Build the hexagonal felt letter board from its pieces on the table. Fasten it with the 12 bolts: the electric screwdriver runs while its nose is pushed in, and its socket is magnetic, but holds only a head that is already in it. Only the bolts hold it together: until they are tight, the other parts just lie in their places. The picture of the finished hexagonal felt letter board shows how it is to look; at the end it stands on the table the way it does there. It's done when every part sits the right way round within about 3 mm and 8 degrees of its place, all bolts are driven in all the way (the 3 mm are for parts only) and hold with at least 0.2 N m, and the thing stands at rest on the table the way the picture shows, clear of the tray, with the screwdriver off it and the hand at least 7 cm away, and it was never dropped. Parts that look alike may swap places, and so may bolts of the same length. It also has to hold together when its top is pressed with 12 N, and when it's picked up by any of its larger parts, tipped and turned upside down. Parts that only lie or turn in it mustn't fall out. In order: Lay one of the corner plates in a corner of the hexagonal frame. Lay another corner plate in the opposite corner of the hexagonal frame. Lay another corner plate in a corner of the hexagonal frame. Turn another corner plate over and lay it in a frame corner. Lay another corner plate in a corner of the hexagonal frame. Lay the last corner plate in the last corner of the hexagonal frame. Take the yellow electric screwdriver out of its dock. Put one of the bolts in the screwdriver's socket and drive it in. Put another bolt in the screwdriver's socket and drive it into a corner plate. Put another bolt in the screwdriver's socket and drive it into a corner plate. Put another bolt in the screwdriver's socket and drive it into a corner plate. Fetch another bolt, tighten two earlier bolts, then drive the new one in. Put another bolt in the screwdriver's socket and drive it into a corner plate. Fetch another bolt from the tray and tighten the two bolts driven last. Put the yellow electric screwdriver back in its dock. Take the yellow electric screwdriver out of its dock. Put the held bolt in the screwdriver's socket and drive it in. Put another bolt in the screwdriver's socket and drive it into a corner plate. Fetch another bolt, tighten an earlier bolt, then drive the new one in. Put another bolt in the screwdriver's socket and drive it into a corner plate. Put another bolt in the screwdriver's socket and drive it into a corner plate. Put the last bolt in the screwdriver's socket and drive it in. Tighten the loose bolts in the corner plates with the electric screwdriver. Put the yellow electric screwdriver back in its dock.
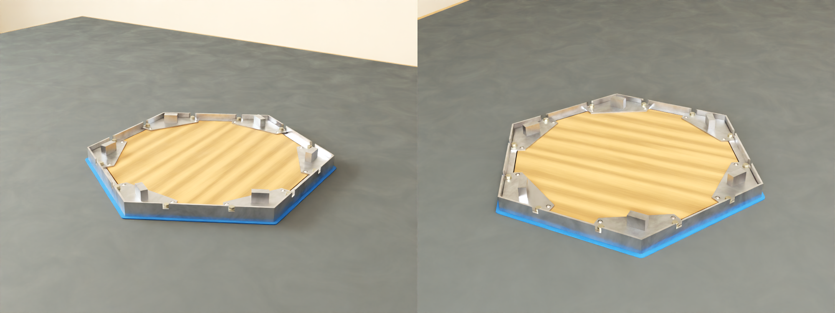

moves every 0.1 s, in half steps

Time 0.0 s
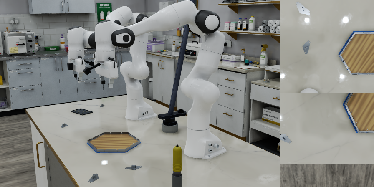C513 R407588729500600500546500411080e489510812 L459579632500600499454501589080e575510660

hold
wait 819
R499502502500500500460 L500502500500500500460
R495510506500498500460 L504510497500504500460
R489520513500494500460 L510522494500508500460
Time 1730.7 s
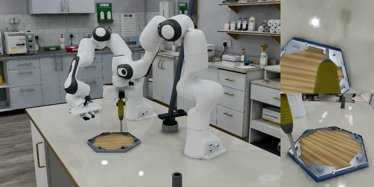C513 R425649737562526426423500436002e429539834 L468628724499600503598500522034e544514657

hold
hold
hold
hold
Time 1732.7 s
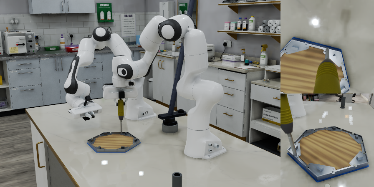C513 R425649737562526426423500436002e429539834 L468628724499600503598500522034e544514657

hold
hold
hold
hold
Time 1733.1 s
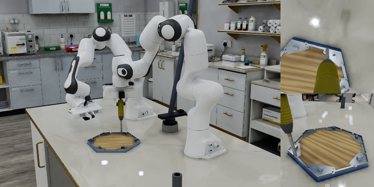C513 R425649737562526426423500436002e429539834 L468628724499600503598500522034e544514657

hold
hold
hold
hold
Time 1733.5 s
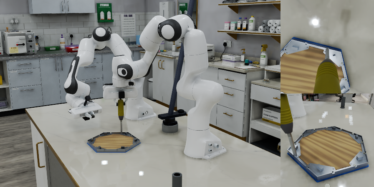C513 R425649737562526426423500436002e429539834 L468628724499600503598500522034e544514657

hold
hold
hold
hold
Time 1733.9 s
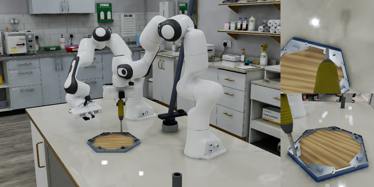C513 R425649737562526426423500436002e429539834 L468628724499600503598500522034e544514657

hold
hold
hold
hold
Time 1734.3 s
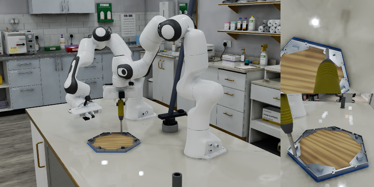C513 R425649737562526426423500436002e429539834 L468628724499600503598500522034e544514657

hold
hold
hold
hold
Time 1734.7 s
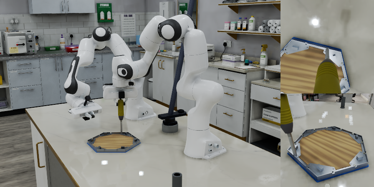C513 R425649737562526426423500436002e429539834 L468628724499600503598500522034e544514657

hold
hold
hold
hold
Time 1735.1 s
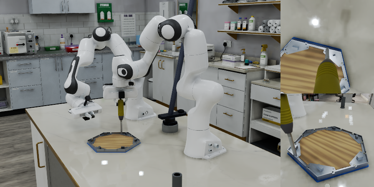C513 R425649737562526426423500436002e429539834 L468628724499600503598500522034e544514657

hold
hold
hold
hold
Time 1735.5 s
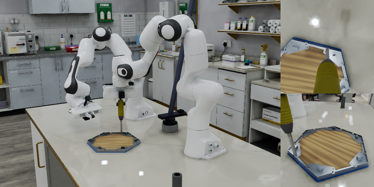C513 R425649737562526426423500436002e429539834 L468628724499600503598500522034e544514657

L500502500
L500506500
L500510500
L500512500
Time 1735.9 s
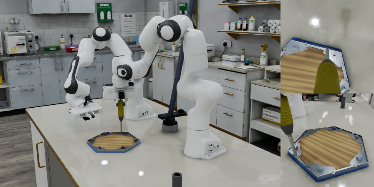C513 R425649737562526426423500436002e429539834 L468629724499600502598500522034e543515656

L500508500
L501502498
L501498498
L501494498
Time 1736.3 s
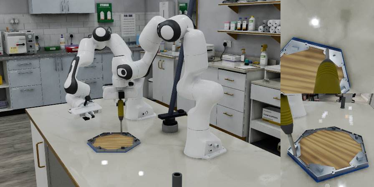C513 R425649737562526426423500436002e429539834 L468628724499600503598500522034e543514656

hold
hold
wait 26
L500502500
L500508500
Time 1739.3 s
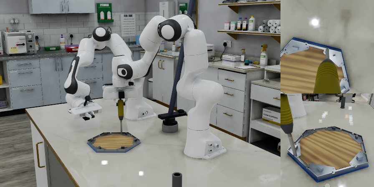C513 R425649737562526426423500436002e429539834 L468628724499600503598500522034e544514656

L500512500
L500504500
L500496500
L503496499
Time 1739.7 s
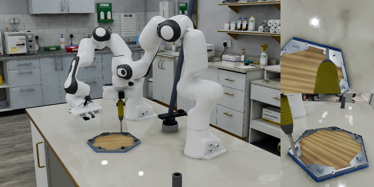C513 R425649737562526426423500436002e429539834 L468628724500600503597500522034e543514656

L501498498
hold
hold
hold
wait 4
